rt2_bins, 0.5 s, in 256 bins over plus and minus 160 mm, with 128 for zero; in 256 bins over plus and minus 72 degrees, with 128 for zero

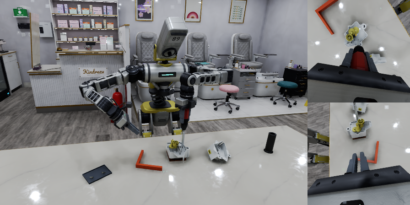R 439 -242 167, 1 70 -72, 100 -1 1, 10. L 461 2 222, -1 -1 -100, -50 87 0, 33. Base. Camera 1327 -342 645, -92 19 -34, 20 98 1

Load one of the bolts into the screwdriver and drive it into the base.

0 128 128 128 128 128 128 232 129 126 128 128 128 128 200 128 128 128
